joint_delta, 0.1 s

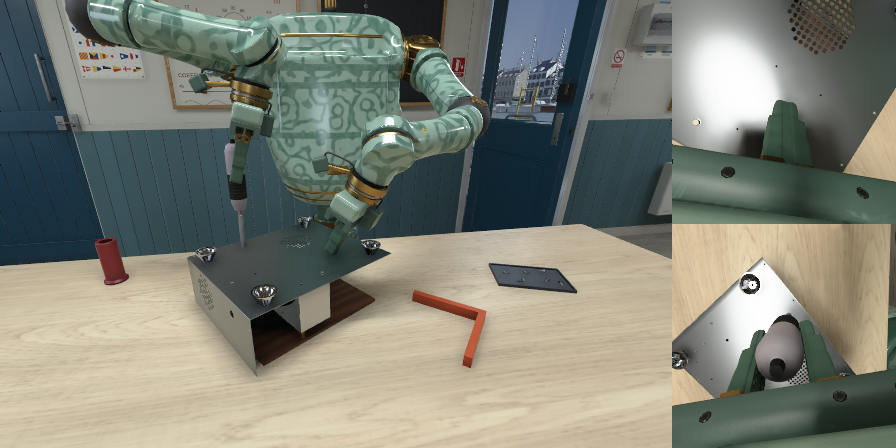R joints 105 42 -107 119 -130 114 -57, 395 -220 253, 0 -28 -96, -99 -11 3, 31. L joints 66 7 -75 66 112 -93 135, 454 -54 121, -26 -38 -89, -81 59 -2, 0. Torso joints 362. Base. Camera 981 -120 364, -93 13 -35, 14 99 -1

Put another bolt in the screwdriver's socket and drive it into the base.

R489485492466510495475490 L500495502485502499491500 T499 B500500500
